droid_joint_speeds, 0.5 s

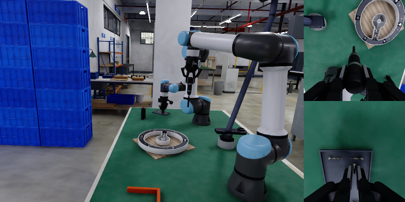R joints -56 3 141 145 90 -20, 370 -638 29, 0 -1 -100, 58 81 -1, 8. L joints 58 7 76 84 90 -32, 234 -110 394, 2 -2 -100, 100 1 2, 29. Camera 462 1150 542, 1 -97 -23, -100 -2 3

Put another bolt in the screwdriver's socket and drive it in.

[0.00, -0.02, -0.01, -0.04, 0.00, 0.00, 1.00, 0.00, 0.00, 0.00, 0.00, 0.00, 0.00, 1.00]
